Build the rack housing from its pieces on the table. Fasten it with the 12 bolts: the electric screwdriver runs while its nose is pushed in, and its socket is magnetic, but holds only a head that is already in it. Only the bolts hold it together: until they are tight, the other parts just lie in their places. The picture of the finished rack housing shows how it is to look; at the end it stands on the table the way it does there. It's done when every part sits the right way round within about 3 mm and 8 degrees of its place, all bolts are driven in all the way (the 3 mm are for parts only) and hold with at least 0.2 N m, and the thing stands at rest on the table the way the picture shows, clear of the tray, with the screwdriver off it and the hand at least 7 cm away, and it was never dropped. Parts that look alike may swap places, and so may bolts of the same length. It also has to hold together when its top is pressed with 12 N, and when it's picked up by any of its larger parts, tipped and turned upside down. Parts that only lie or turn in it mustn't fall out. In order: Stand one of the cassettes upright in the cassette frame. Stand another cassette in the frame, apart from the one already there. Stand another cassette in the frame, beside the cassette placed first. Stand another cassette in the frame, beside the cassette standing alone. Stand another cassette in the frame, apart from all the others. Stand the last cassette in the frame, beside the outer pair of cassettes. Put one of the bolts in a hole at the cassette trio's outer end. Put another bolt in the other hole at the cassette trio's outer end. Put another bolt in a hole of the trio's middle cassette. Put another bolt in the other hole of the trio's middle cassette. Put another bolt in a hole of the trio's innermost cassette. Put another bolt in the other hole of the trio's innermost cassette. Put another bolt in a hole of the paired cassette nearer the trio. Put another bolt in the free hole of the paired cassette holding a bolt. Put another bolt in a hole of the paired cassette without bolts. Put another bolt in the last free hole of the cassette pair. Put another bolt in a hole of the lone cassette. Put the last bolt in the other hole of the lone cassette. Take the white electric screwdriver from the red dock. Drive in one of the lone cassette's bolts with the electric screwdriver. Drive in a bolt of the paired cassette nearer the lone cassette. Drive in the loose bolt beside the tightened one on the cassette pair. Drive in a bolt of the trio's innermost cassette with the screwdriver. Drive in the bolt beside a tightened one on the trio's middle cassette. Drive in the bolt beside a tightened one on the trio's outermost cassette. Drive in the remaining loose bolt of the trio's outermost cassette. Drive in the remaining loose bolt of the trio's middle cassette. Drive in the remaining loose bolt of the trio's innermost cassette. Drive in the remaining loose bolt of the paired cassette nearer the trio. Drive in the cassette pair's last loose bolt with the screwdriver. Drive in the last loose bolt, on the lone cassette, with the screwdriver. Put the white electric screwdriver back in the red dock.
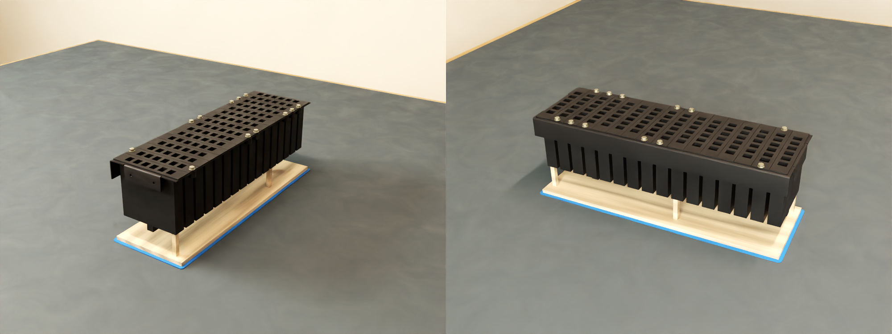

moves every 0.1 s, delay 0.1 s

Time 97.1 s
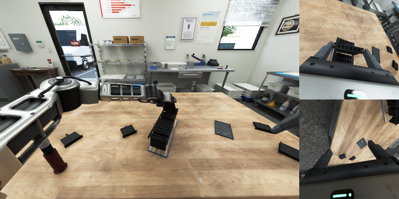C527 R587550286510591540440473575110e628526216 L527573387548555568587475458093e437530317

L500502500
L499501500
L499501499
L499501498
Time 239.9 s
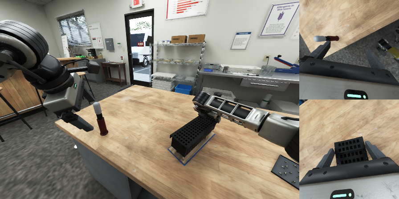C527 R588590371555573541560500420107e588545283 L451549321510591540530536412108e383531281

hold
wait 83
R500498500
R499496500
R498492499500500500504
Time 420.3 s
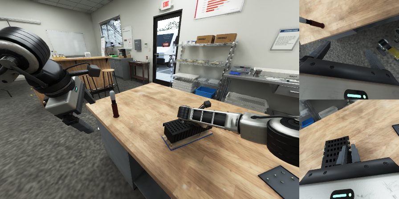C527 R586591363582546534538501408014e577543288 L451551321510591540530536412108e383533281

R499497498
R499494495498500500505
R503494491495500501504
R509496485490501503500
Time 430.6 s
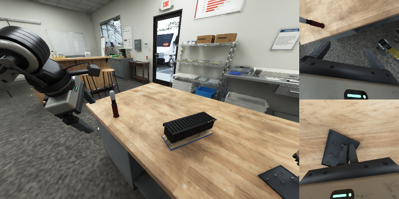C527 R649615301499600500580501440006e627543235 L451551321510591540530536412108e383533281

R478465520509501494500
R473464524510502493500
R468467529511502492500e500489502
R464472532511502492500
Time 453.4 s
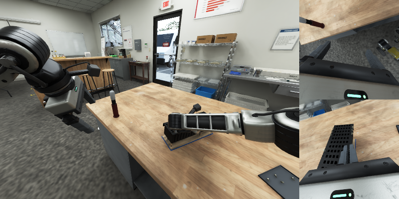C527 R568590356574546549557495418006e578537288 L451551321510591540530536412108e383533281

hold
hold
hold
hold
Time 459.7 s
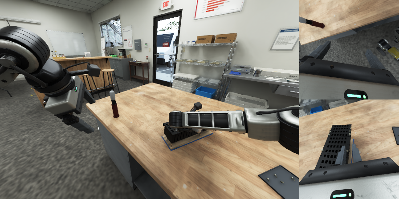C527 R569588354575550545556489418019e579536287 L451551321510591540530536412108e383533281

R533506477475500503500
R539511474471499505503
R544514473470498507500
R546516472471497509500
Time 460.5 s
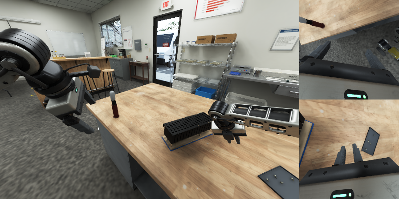C527 R603599332556583499572451450022e603533273 L451551321510591540530536412108e382533281

R545513473486491519500
R545513473490490519497
R546515474493489520500
R545515475496488520500
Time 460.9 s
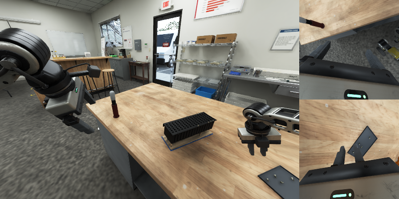C527 R622604321532594489589466469024e615535260 L451551321510591540530536412108e383533282

R544515476500488519500
R540514480502489516500
R535513483503491513500
R527512487504493510500
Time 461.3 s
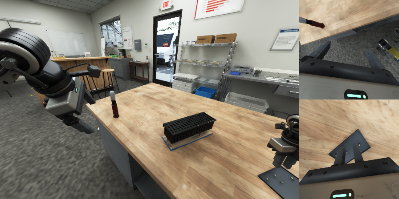C527 R640611312508599492598491484024e623539247 L451551321510591540530536412108e383533282

R520510490504495507500
R511508494502497504500
R505505498
R501502501500499500500
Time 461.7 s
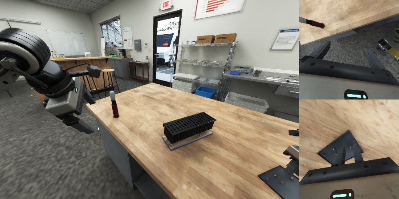C527 R647615308498600497600501490024e624542243 L451551321510591540530536412108e383533282

R500501501
hold
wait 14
R500500500500500500503
R500501499
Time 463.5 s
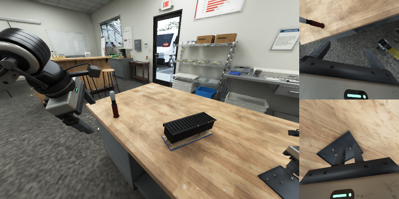C527 R647615308499600496600501491024e624542244 L451551321510591540530536412108e383533282

R500502499500501500492
R500504499
R500505499500501500486
R500506499
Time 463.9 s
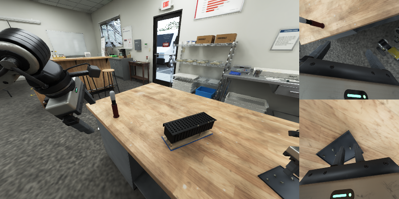C527 R647616308499600496600501490027e624543244 L451551321510591540530536412108e383533282

R501506499500501500500
R501506500
R501506501
R501505500
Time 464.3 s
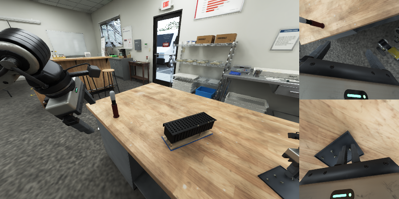C527 R647619308499600496599501489013e624544244 L451551321510591540530536412108e383533282

R500504500
R500502500
R500501500
R500501500500500500487
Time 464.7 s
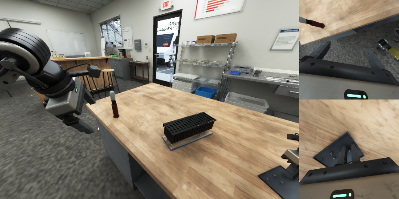C527 R648620308499600496599501489013e623544245 L451551321510591540530536412108e383533282

hold
hold
hold
hold
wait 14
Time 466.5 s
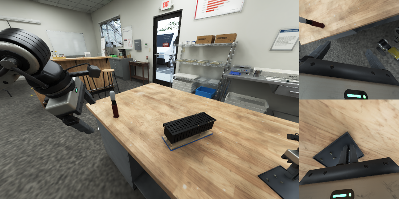C527 R648620308499600496599501489006e624544244 L451551321510591540530536412108e383533282

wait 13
R499499500
R499496500
R498489502500501498500
R495482504499503496500
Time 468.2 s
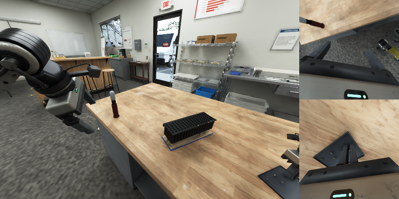C527 R647619308499600496599501489006e624544244 L451551321510591540530536412108e383533282

R490475508499504494500
R485469512499505492500
R479466516499506490500e497481508
R473465520500507488500 Le500500499
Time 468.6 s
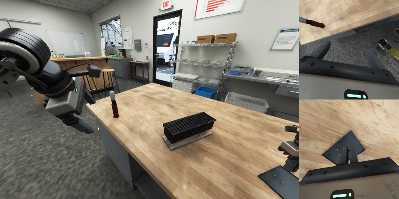C527 R643609311507600495598492484006e624540244 L451551321510591540530536412108e383533282

R467468524502507487500e491483518
R463472526503507487500
R460474529504507488500
R458480530506507488500
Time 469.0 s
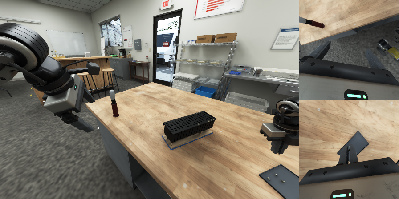C527 R630594320525597496593475473006e620530251 L451549321510591540530536412108e383532282

R457485531508506488500
R456488531509505489500
R456490531510505490500
R457492531511505491500
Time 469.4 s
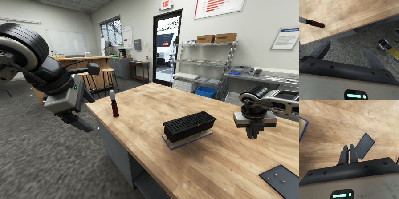C527 R612587333541591503585463462006e611527264 L451550321510591540530536412108e383532282

R456493532513504491500
R455493532514503491500
R455494533515503492500
R455496534517503493500
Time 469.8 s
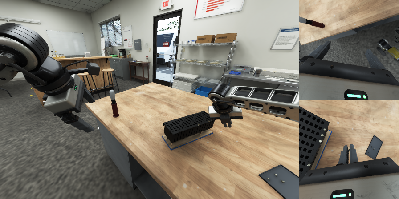C527 R593583347554583515576460450006e598526276 L451550321510591540530536412108e383532282

R454498535519502494500
R454499535522501495500
R456501534524500497500
R459503533526499498500
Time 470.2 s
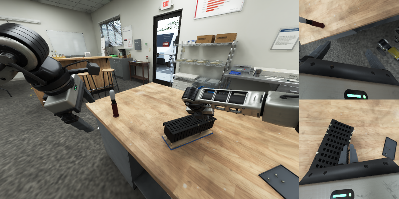C527 R574582361562571534571469437006e581529286 L451550321510591540530536412108e383532282

R464505529525498499500
R470506524523497500500
R479507516518498501500
R487507509513498501500
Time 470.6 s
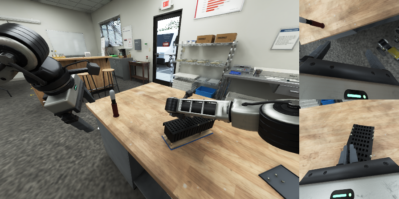C527 R558584373562553557571491431006e569534290 L451550321510591540530536412108e383532282

R494505505507499500500
R499504502503499500500
R501503500
hold
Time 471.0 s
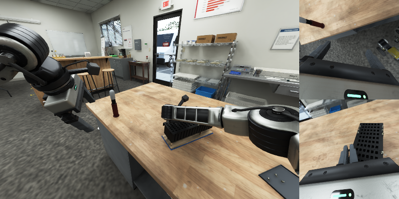C527 R555586376561546565573501431006e567538290 L451550321510591540530536412108e383532282

hold
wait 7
R500502499
R500503499
R500504499
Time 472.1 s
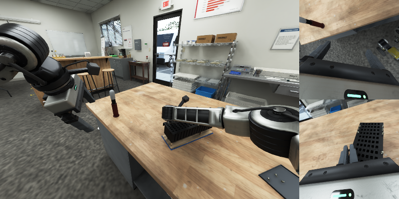C527 R555587376561546565573501431006e567538290 L451550321510591540530536412108e383532282

R500503499
R499503499
hold
R499502499
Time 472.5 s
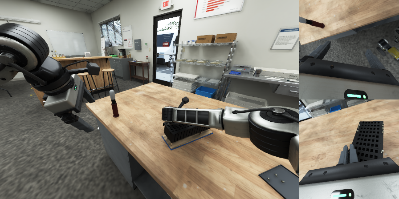C527 R555588375561546565573501431006e567538290 L451550321510591540530536412108e383532282

hold
hold
hold
R501501500
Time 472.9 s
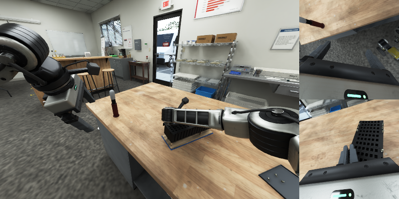C527 R555589375561546565573501431006e567539290 L451550321510591540530536412108e383532282

hold
R501501501
hold
R499500501
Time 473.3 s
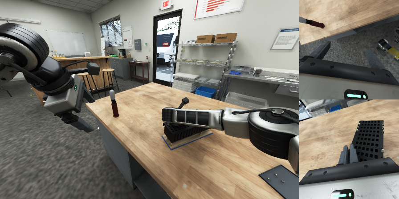C527 R555589375561546565573501431006e567539290 L451550321510591540530536412108e383532282

hold
R498500500
R499500499
hold
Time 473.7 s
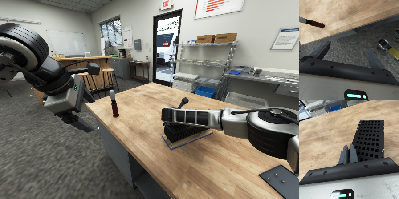C527 R555589375561546565573501431006e566539290 L451550321510591540530536412108e383532282

R500501498
R501501498
R501500499
R502500500
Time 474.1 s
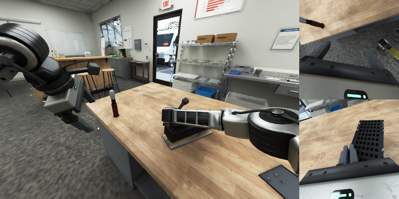C527 R555589375560546565573501432006e567539290 L451550321510591540530536412108e383532282

hold
R500501500
R499501500
R499501500
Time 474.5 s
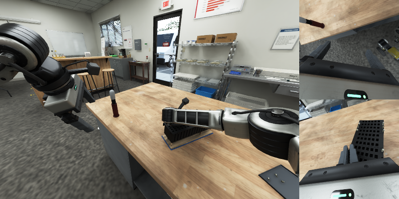C527 R555589375561546565573501431006e567539290 L451550321510591540530536412108e383532282

hold
hold
hold
hold
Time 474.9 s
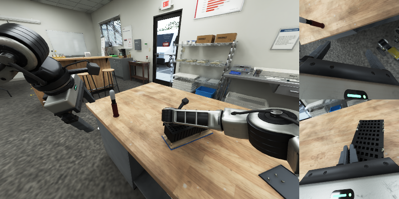C527 R555589375561546565573501431006e567539290 L451550321510591540530536412108e383532282

hold
hold
hold
hold
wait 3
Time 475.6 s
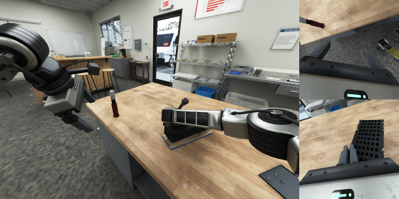C527 R555589375561546565573501431006e567539290 L451550321510591540530536412108e383532282

hold
R500500500500500500514
R500500500500500500508
hold
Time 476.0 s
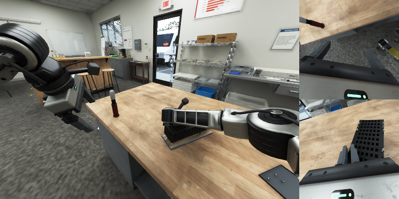C527 R555589375561546565573501431020e567539290 L451550321510591540530536412108e383532282

hold
hold
R499499499
R499496498
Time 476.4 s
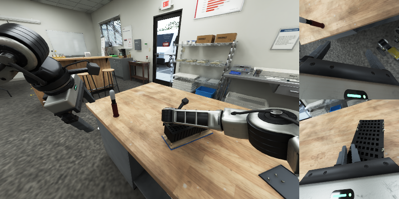C527 R555589375561546565573501431014e567539290 L451550321510591540530536412108e383532282

R500492496498500501500
R503490492495499502504
R510488486492498503500
R518488480489497505503
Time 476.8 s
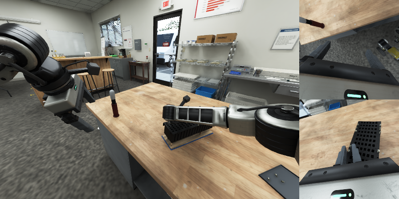C527 R555586372559550563574499432018e569537290 L451550321510591540530536412108e383532282

R527489474485497506500
R533491469483496507500
R539495466483495507500
R543500465484495507500
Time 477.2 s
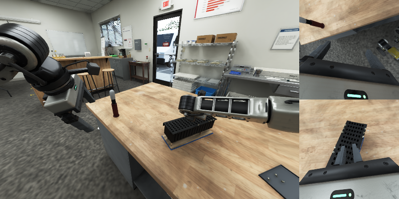C527 R567582361550567554578492438020e586529284 L451550321510591540530536412108e383532282

R544503464485495507500
R543505463486495507503e542494464
R544506464486496507500
R545507464487496507500
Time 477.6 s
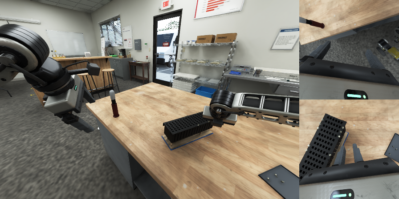C527 R585583346539582542583488446023e606527270 L451550321510591540530536412108e383533281

R545509464488495507500
R545510464488495507500
R544513465488495507500
R543516466488494508500
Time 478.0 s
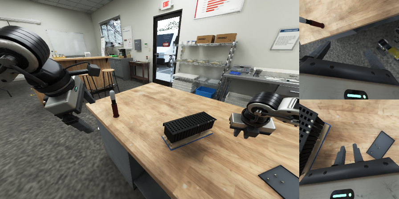C527 R604587331527592529588488455023e619528253 L451550321510591540530536412108e382532281

R541520466487494508500
R539523467487494509500
R535528469488494509500
R531531473488493509500
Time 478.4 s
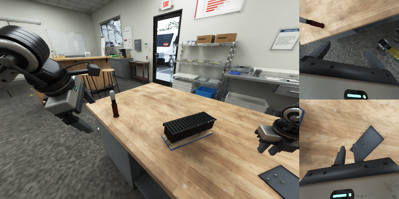C527 R621596317513598513593493465023e625532240 L451550321510591540530536412108e383532281

R525532478489494508500
R519529483491495507500
R512525488494496506500
R507519493496497504500
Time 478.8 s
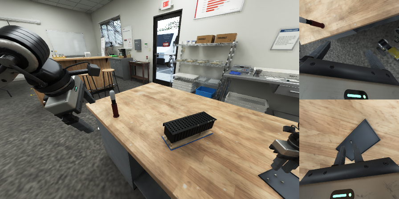C527 R631609308501600500596499473023e626537237 L451550321510591540530536412108e383532281

R503512497
R501506499499500500500
hold
R500501500
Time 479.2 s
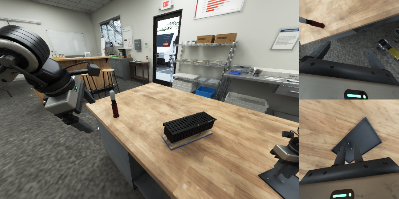C527 R632614307498600497597501475023e626539239 L451550321510591540530536412108e383532281

hold
hold
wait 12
R500500500500500500503
hold
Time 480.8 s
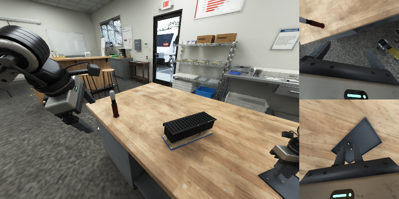C527 R632614307498600497597501475023e626539239 L451550321510591540530536412108e383532281

R500502500500499500491
R500503500
R500505500500498500487
R500506500500498500500
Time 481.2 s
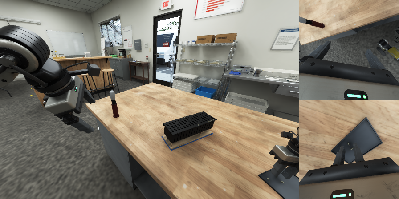C527 R632615307498600497597501476026e626540239 L451550321510591540530536412108e383532281

R500507500500498500486
R500507500e499499503
R500506500 Le501502501
R500505500e499500502
